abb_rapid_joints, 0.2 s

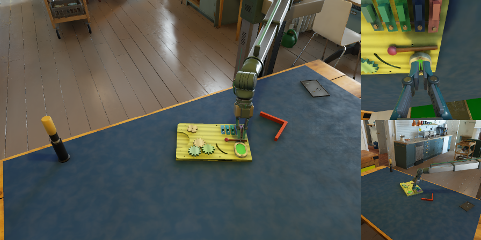R joints 52 82 263 263 10 -62 -27, 722 -809 68, 32 -17 -93, 47 88 0, 6. Torso joints 693. Base. Camera 1315 -1388 872, -66 33 -67, 45 89 0
MoveAbsJ [52.2,81.6,263.2,263.2,9.8,-62.3,-27.2], vmax, fine, tool0;
g_MoveTo 6.2;
Set_torso [693.5];
Set_base [0.0,0.0,0.0];

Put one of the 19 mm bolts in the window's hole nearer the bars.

MoveAbsJ [52.6,81.3,264.7,264.6,11.3,-62.8,-27.8], vmax, fine, tool0;
g_MoveTo 6.9;
